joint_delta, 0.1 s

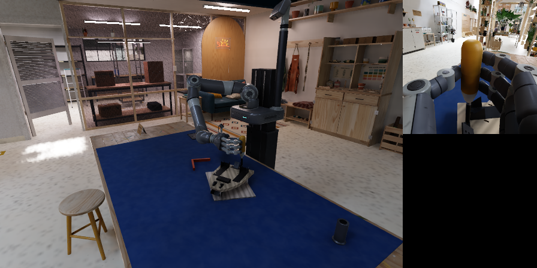R joints 36 76 41 119 26 66 -87, 367 299 215, -33 94 3, 94 33 0, 28, tips 0 -25 174, 30 26 178, 0 26 178, -30 26 177. Torso joints 820. Base. Camera 1134 1188 690, -47 -82 -33, -86 50 -2

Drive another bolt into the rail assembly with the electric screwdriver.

R499504497497497500499485t500523490i500488496m500488496r500488496 B500500500
